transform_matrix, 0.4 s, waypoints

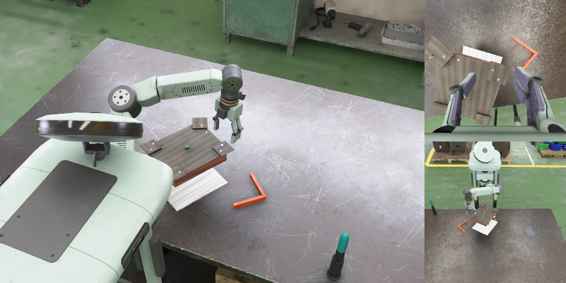R 683 -139 260, 0 8 -100, -28 -96 -8, 76. Base. Camera -530 -610 1448, 67 29 -69, 39 -92 -1
matrix: 0.959 -0.283 0.003 0.683 -0.283 -0.956 0.079 -0.139 -0.020 -0.076 -0.997 0.260; gripper: 0.076
base: 0.000 0.000 0.000

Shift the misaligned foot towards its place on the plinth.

matrix: 0.975 0.224 0.011 0.740 0.223 -0.974 0.036 -0.038 0.019 -0.033 -0.999 0.245
